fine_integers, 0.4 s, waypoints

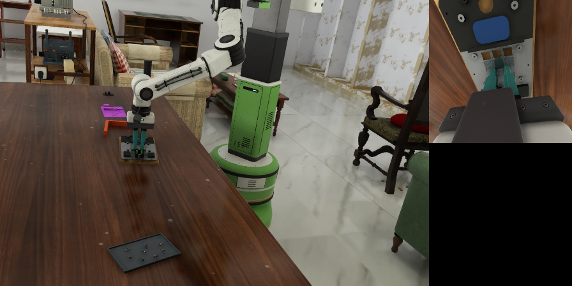R 815 8 28, 0 0 -100, -72 69 0, 15. Base. Camera 1886 990 629, -79 -49 -36, -56 82 13
81485,771,2827,12305,-28904,11,1546,0,0,0

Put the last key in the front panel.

81504,770,2800,12246,-28947,-48,3095,-5,-49,3
